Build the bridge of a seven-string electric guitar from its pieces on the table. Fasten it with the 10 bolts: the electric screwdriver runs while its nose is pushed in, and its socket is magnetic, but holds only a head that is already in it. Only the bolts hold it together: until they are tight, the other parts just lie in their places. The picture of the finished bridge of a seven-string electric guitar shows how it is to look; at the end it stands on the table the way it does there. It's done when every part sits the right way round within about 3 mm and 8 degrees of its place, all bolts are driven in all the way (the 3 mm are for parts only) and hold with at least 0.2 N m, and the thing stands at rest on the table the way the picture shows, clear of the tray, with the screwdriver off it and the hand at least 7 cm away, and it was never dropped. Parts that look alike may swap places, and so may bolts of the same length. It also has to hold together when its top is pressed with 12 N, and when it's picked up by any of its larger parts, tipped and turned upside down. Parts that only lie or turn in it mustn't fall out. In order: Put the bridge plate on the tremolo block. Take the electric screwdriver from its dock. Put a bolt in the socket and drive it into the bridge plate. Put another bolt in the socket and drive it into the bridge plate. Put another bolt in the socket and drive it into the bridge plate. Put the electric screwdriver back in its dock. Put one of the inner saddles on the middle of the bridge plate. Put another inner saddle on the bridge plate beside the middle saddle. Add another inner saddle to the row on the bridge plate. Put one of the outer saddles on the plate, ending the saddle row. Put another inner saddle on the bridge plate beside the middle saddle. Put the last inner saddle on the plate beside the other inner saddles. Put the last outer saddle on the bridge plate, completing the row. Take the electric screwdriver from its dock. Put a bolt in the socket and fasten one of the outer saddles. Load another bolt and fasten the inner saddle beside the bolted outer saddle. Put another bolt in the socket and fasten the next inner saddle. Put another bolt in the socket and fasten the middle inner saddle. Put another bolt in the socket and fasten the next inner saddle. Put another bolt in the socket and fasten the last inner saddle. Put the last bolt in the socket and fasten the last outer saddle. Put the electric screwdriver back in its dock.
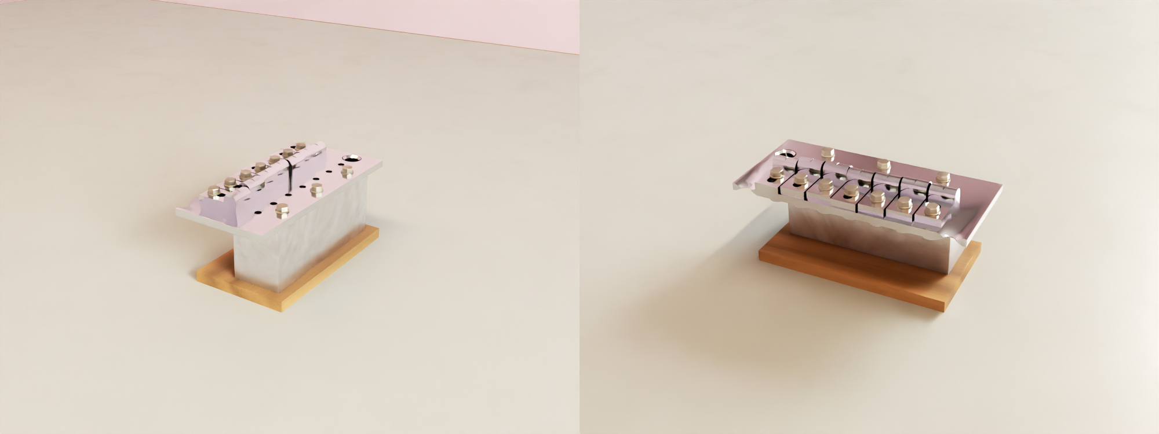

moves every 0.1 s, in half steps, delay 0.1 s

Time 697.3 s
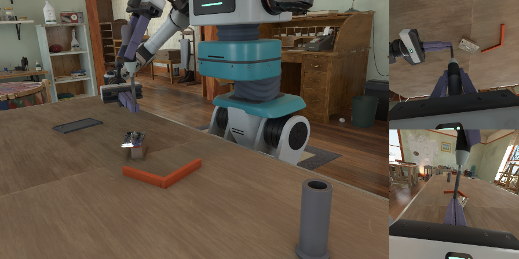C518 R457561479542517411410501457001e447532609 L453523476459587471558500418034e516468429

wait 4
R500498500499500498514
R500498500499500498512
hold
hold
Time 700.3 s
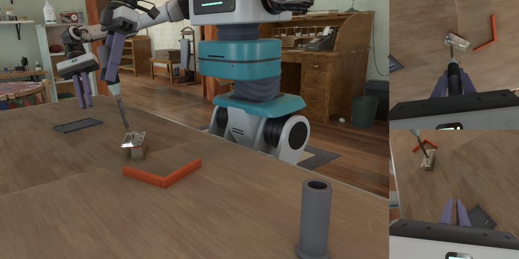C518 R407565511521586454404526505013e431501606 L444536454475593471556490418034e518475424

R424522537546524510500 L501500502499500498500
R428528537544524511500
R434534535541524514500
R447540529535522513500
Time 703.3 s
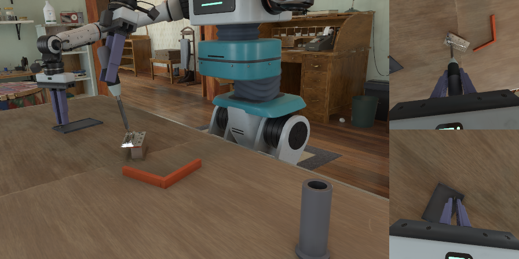C518 R384581522500600500409500541013e426501584 L444536454476593471556489418034e518475424

hold
hold
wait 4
R500500500500502500496
R498502501 L501500502
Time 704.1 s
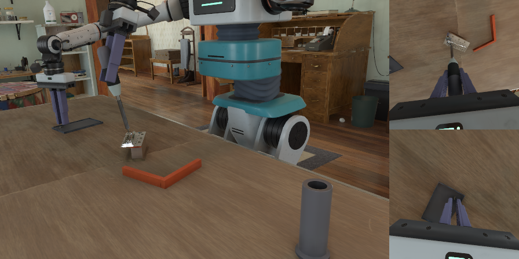C518 R384581522500600500409500541013e426501584 L444536454476593471556489418034e518475424

R498506501 L501504502
R501508502499500498505 L501506502
R501508502 L501506502501500502500
R499510503500500500500 L502504503
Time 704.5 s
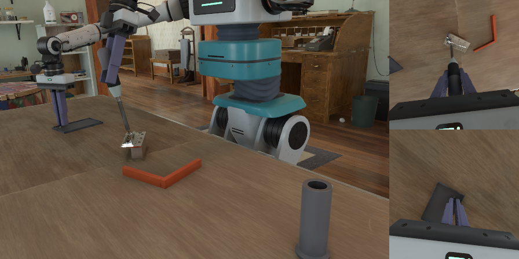C518 R384582523500600499409501542008e426502584 L444537454476593471556489418034e518476424

R500510500
R500508500e498496497 L499500498
R500504500500500500492 L497500499
hold
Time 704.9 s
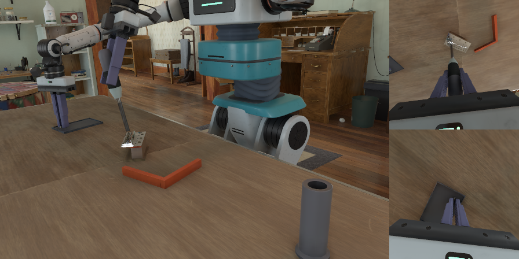C518 R384584523500600499409500542008e426501583 L444538454475592471556490418034e518477424

hold
L501498502501500504500
L508496502500500510500
R503504501 L520496501500500517500
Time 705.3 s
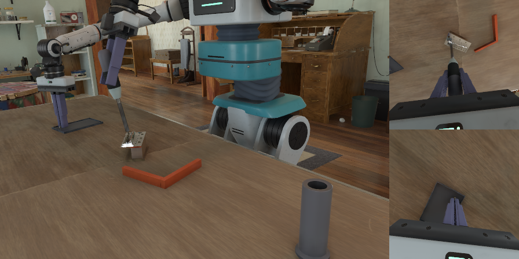C518 R384584523500600499409501542001e426501583 L444538454473592471556491418034e519477423

L526496499500500522500
L524496500501500519500
L517498500501500512500
L508498502
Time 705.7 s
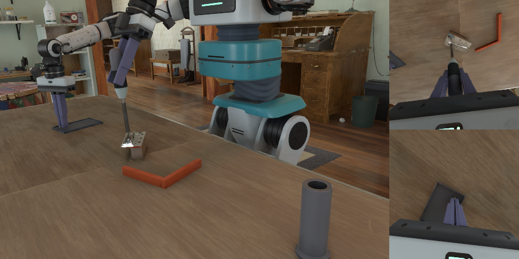C518 R384584523500600499409500542002e426501583 L449537454461588471557498418034e526478418

hold
L500498500500500500500
hold
hold
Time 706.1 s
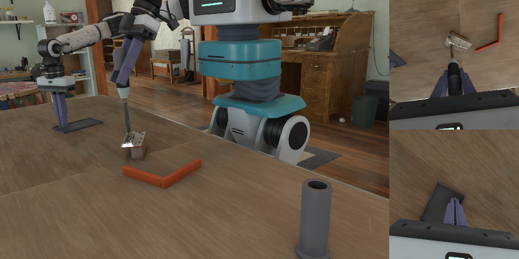C518 R384584523500600499409500542002e426501583 L450537454460587471557499418034e527478417

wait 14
R500502500
R501496502
R504488499497498499500
R510474493492494496500 L502498499
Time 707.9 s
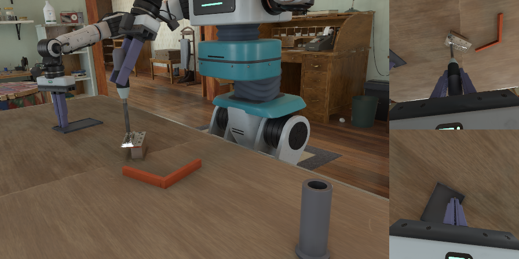C518 R384583523500600499409501541002e426501584 L450537454460587471557499418034e527478417

R518460488486490493500 L502500499
R529448483478486493500 L502502499
R541442475472482490500 L500502500
R554442466464478486500 L500502500e498494501
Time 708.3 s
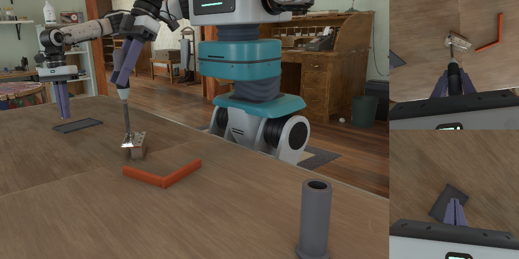C518 R389574520505599486406509533002e426499590 L450538454460587471557499418034e527478417

R564450459457474486500 L501504502
R572460456453474488500 L503508501
R579472456454474490500 L504512502
R583482451453476491500 L503514501
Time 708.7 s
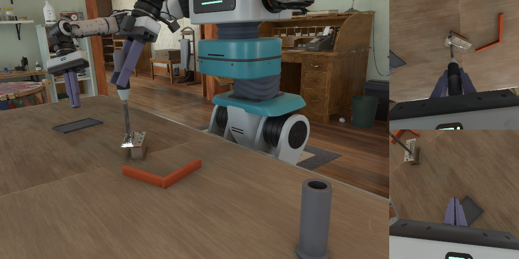C518 R406563510520587455403525505002e430500604 L450539454459586471557499418034e527478417

R588490448449478493500 L503514501
R592494447449478496500
R592496447450480498500 L503512501
R589496449448482499500
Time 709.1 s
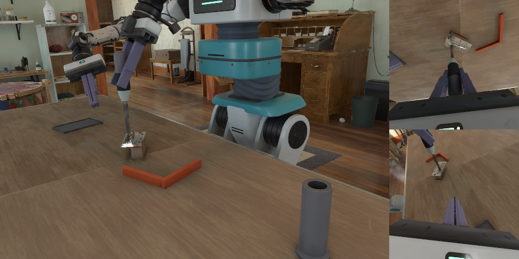C518 R426561499532565431405525480002e435507612 L451539454459586471557499418034e527478416

R586496452447484500500 L501512502
R586498449448486501500
R583498448452488504500 L501512502
R574498452456492503500 L503514501
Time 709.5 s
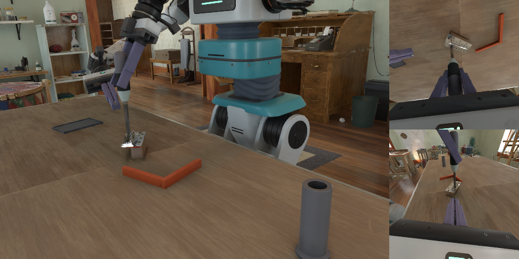C518 R444561488540535415408512462002e442519613 L450539455459586471557499418034e527478417

R561496459463494503500e526562485
R547498466473496504500
R535498474484496501500
R521498481491498501500
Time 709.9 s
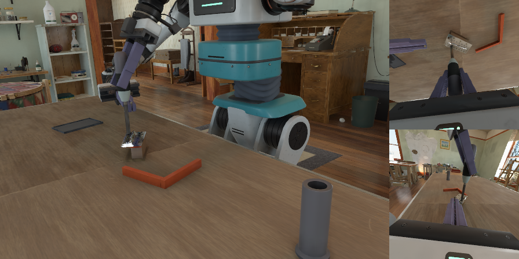C518 R455560481542518411409503458002e446529611 L451539455459586471557499418034e527479417

R511500488
hold
hold
hold
